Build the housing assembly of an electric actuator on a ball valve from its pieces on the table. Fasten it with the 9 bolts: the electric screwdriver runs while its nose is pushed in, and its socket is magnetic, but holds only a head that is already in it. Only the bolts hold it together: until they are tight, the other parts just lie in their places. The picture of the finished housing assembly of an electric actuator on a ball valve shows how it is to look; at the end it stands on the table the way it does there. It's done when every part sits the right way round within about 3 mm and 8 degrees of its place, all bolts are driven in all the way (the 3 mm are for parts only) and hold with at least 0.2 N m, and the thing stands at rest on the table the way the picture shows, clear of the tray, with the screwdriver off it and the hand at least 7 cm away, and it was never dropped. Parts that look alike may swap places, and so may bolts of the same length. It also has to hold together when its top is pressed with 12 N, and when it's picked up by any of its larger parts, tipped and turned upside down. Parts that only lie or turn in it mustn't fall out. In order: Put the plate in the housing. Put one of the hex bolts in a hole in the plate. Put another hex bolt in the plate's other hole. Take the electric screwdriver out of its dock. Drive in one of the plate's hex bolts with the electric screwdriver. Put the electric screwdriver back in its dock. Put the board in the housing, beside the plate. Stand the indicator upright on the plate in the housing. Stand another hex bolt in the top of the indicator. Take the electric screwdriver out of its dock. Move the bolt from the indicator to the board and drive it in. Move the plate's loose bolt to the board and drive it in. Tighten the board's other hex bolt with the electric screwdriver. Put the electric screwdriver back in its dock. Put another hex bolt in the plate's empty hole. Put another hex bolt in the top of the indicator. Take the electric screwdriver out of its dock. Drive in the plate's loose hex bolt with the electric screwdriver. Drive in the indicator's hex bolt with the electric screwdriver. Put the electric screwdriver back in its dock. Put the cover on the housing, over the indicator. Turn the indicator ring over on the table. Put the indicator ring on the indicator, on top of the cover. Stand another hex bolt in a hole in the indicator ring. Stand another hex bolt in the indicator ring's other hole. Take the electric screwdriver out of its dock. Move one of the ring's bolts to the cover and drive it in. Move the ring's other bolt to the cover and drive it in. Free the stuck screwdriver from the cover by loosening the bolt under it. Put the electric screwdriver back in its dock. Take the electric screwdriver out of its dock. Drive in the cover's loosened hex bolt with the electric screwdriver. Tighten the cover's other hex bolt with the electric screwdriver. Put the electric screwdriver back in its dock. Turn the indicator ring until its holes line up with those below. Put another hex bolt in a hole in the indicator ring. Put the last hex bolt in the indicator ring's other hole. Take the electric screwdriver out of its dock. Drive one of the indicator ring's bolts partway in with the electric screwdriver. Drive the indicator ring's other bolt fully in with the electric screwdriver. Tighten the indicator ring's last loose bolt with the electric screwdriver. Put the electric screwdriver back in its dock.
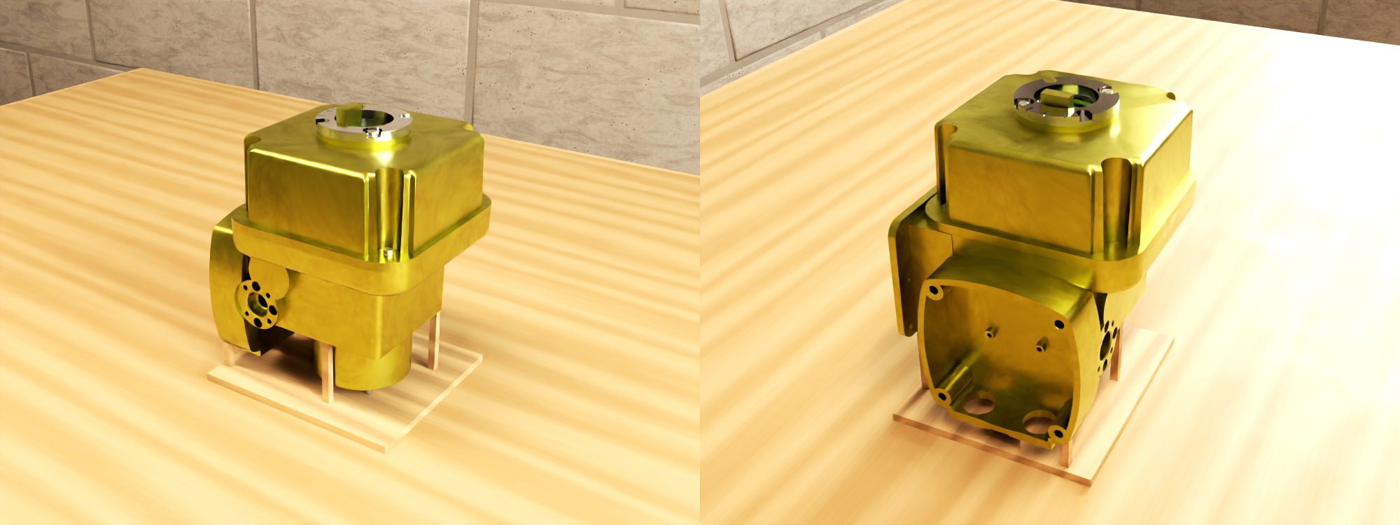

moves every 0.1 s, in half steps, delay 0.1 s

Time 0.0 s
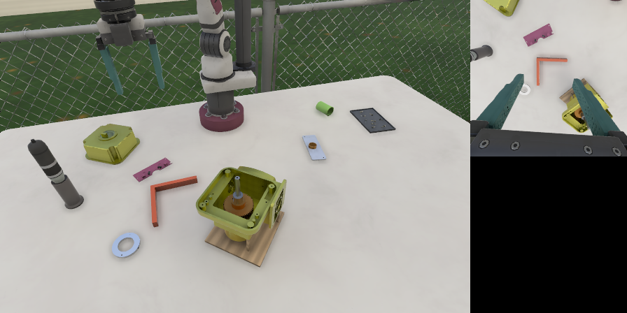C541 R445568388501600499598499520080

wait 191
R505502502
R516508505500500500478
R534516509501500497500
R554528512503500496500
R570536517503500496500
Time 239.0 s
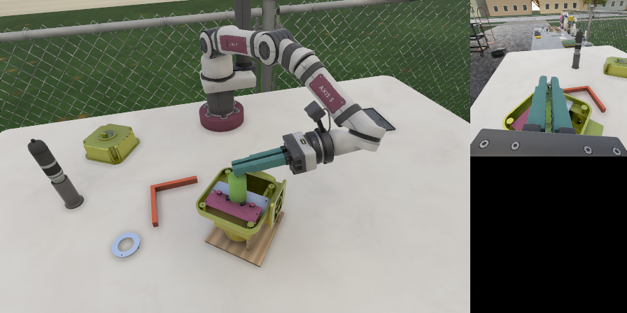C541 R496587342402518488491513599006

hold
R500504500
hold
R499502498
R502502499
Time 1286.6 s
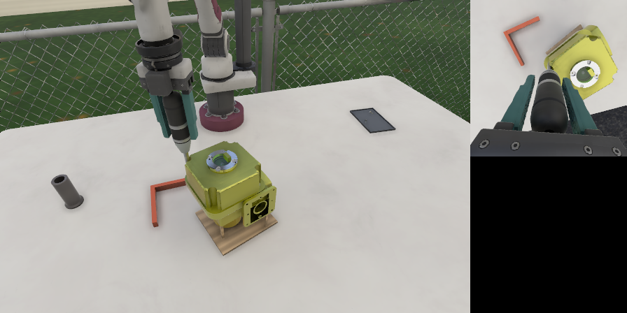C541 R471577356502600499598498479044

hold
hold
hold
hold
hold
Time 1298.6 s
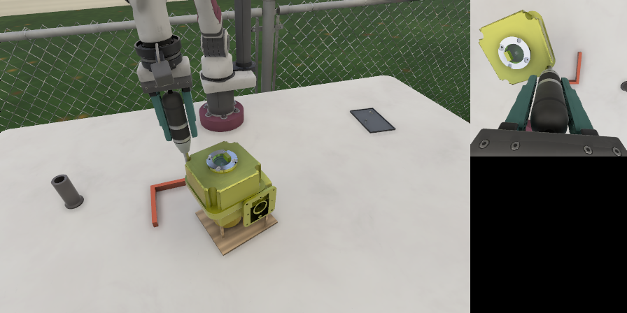C541 R471577356503600501401503486036

hold
hold
hold
hold
hold
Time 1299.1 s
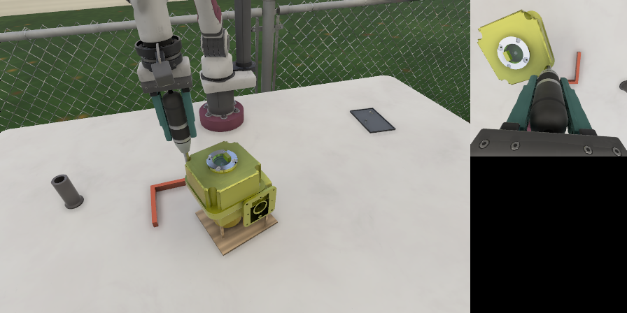C541 R471577356503600501401503486036

hold
hold
hold
hold
R502500499499482498500
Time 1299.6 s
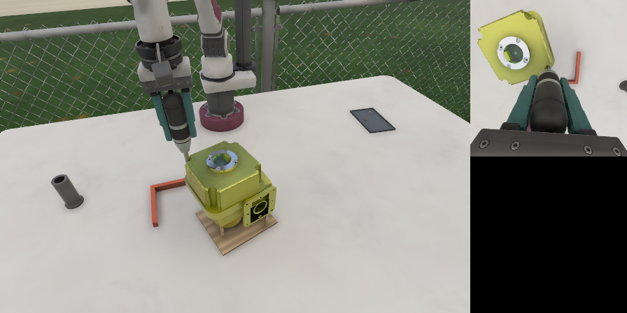C541 R471577356503600501401503486036

R502500499499436498500
R502498499499396498500
R500498500499380498500
R500498500499378498500
R500498500499378498500
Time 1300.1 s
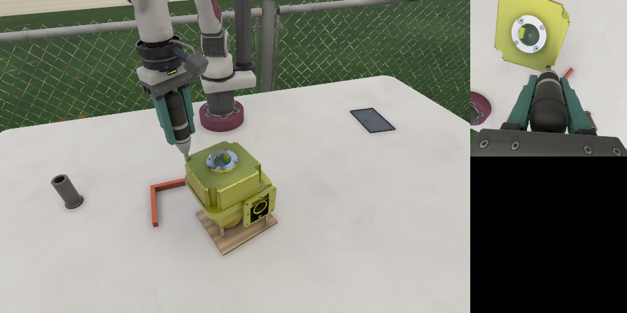C541 R471577355502600500445501417036

R500500500499378498500
R500500500500376500500
R500500500500378500500
R500500500498378501500
R500500500498378501500
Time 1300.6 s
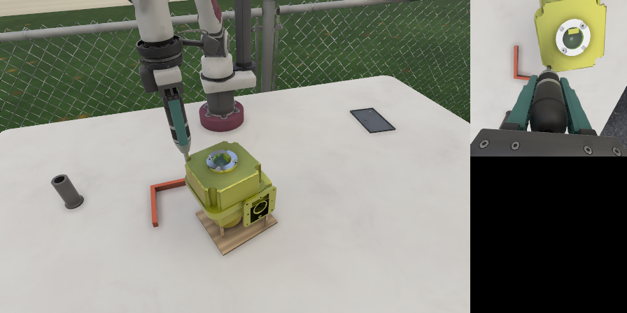C541 R471577355502600499550498414036

R500500500498378501500
R500500500498378501500
R500500500498378501500
R500500500498378501500
R500500500497378504500
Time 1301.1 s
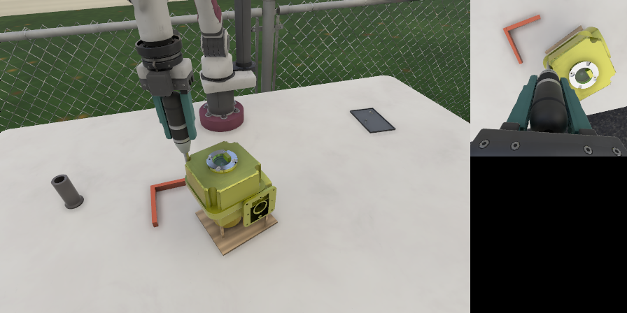C541 R471577355503600499600497507036

R500500500496378502500
R500500500496378502500
R500500500496378502500
R500500500496378502500
R500500500496378502500
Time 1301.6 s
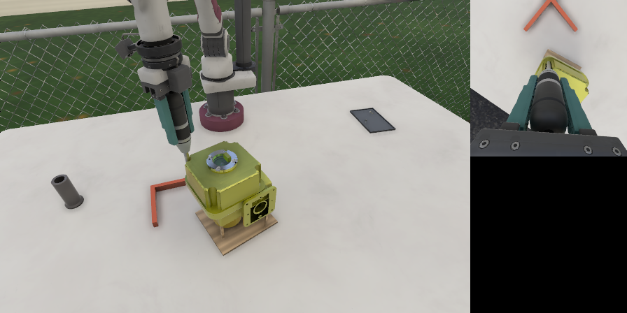C541 R471577355504600499538499592036

R500500500496378502500
R500500500497396499500
R502500499497442499500
R502500499498482501500
hold
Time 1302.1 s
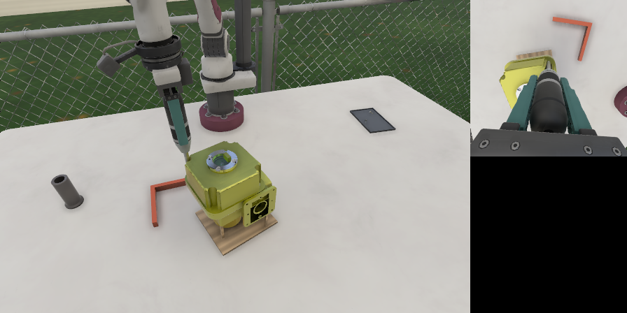C541 R471577356504600500469501595036

hold
R500500500499500498515
R500500500499500498510
hold
hold
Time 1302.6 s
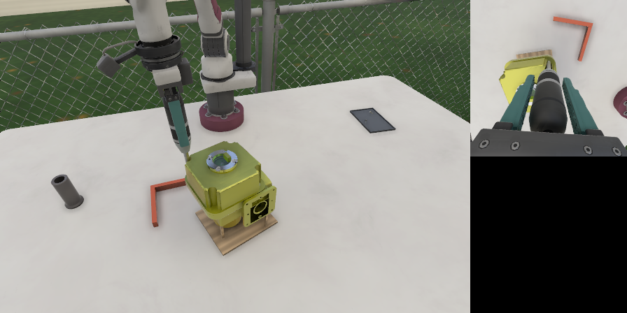C541 R471577356504600500469502595047

hold
hold
hold
hold
hold
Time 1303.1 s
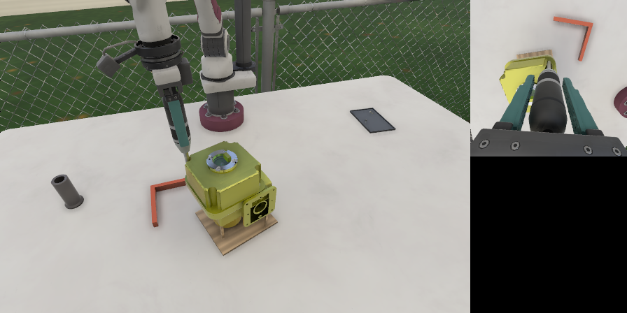C541 R471577356504600499469502595046

hold
hold
hold
hold
hold
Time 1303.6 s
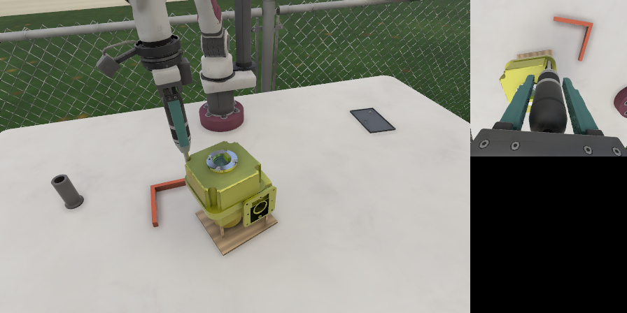C541 R471577356504600499469502595046

hold
hold
hold
hold
hold
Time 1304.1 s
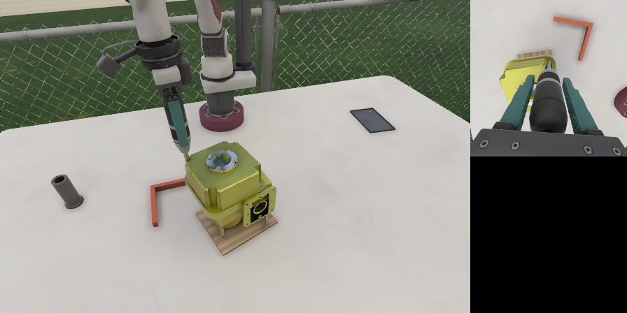C541 R471577356504600499469502595046

hold
hold
hold
hold
hold
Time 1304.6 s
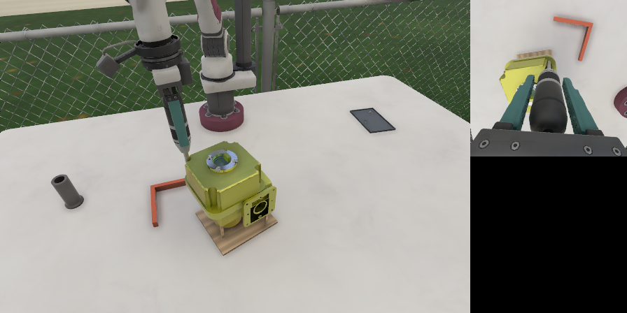C541 R471577356504600499469502595046

hold
hold
hold
hold
hold
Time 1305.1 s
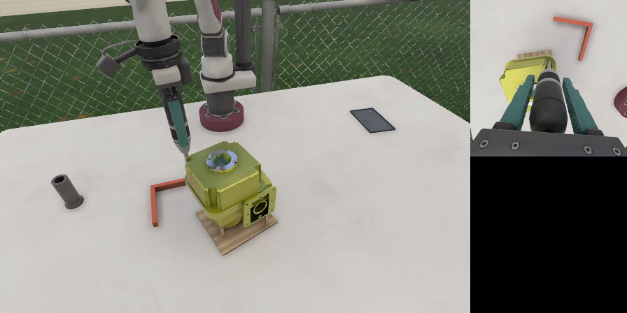C541 R471577356504600499469502595046

hold
hold
hold
hold
hold
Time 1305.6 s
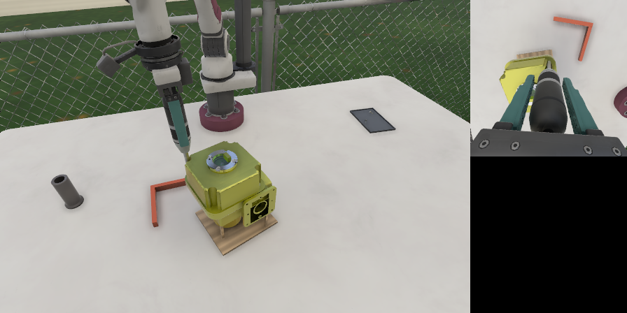C541 R471577356504600499469502595046

hold
hold
hold
hold
hold
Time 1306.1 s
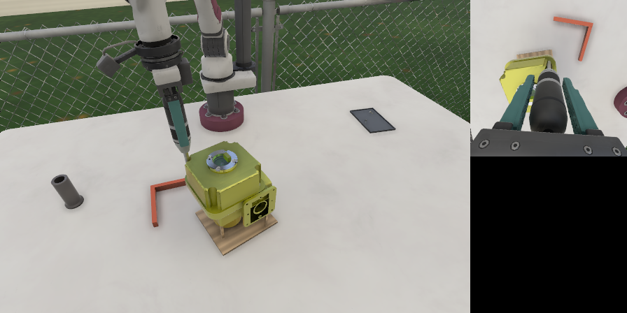C541 R471577356504600499469502595046

hold
hold
hold
hold
hold
